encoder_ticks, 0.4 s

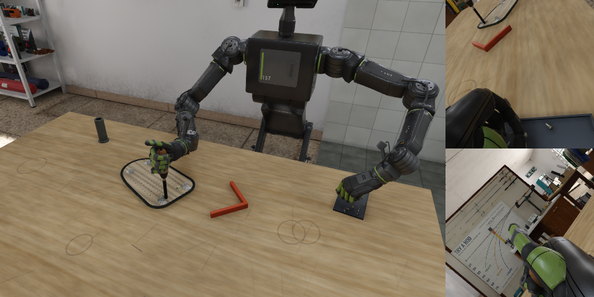R joints 41 29 -47 79 126 34 4, 708 -186 198, 81 58 7, 57 -81 14, 0, tips 67 94 80, 21 36 72, 5 31 63, -11 30 66, -29 44 74. L joints 72 68 -94 80 -52 61 108, 439 351 22, -15 -5 -99, -34 94 0, 0, tips 18 -40 106, 20 -53 107, 7 -44 66, -10 -41 59, -22 -41 54. Torso joints 365. Base. Camera 1330 255 728, -78 -32 -54, -38 93 0
2510,2380,1514,2950,3476,2433,2090,0,67,94,80,21,36,72,5,31,63,-11,30,66,-29,44,74,2872,2817,982,2954,1453,2737,3275,0,18,-40,106,20,-53,107,7,-44,66,-10,-41,59,-22,-41,54,365,0,0,2048

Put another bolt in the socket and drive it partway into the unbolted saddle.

2512,2370,1493,2950,3447,2447,2053,0,64,95,81,21,36,69,5,33,59,-12,32,61,-29,44,72,2867,2776,991,2933,1515,2775,3338,0,18,-42,105,20,-51,105,7,-44,66,-10,-42,58,-21,-41,54,365,0,0,2048
